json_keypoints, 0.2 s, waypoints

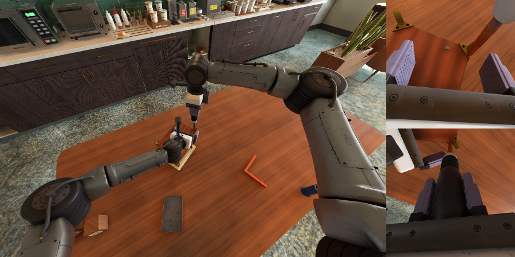R 567 -221 361, 1 1 -100, 73 -69 0, 34. L 575 -177 212, 62 -64 -45, -72 -69 0, 94. Base. Head -27 54. Camera 225 -33 760, 52 -27 -81, -45 -89 0
{"right": {"points": [566.7, -222.1, 480.7, 547.6, -202.0, 360.8, 587.2, -239.4, 360.6]}, "left": {"points": [501.1, -99.6, 266.6, 533.7, -216.2, 211.9, 616.3, -137.6, 212.4]}, "base": [0.0, 0.0, 0.000], "head": [-0.471, 0.942]}

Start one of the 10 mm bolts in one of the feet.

{"right": {"points": [567.2, -222.0, 479.9, 560.8, -213.8, 360.0, 575.3, -227.5, 359.9]}, "left": {"points": [501.3, -99.8, 266.7, 533.9, -216.4, 212.0, 616.5, -137.8, 212.4]}, "base": [0.1, 0.0, 0.000], "head": [-0.473, 0.941]}
